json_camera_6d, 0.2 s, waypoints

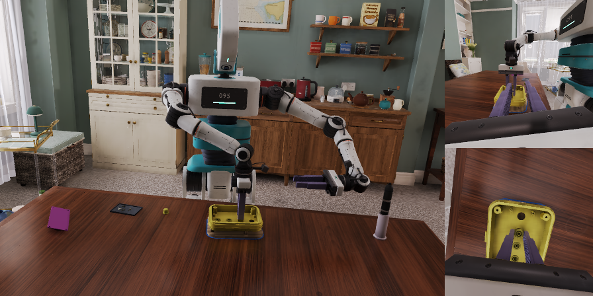R 72 265 1424, -5 96 29, 2 29 -96, 25. L 303 135 1437, -100 -3 -5, -3 -45 89, 36. Base. Camera 718, 4 -96 -29
{"right": {"position": [0.072, 0.265, 1.424], "rotation": [0.999, 0.038, 0.035, 0.023, 0.288, -0.957], "gripper": 0.025}, "left": {"position": [0.303, 0.135, 1.437], "rotation": [0.052, -0.891, -0.452, -0.031, -0.454, 0.891], "gripper": 0.036}, "base": [0.000, 0.000, 0.000]}

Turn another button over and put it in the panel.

{"right": {"position": [0.072, 0.278, 1.428], "rotation": [0.999, 0.037, 0.033, 0.021, 0.286, -0.958], "gripper": 0.039}, "left": {"position": [0.303, 0.135, 1.437], "rotation": [0.053, -0.890, -0.454, -0.030, -0.455, 0.890], "gripper": 0.036}, "base": [0.000, 0.000, 0.000]}
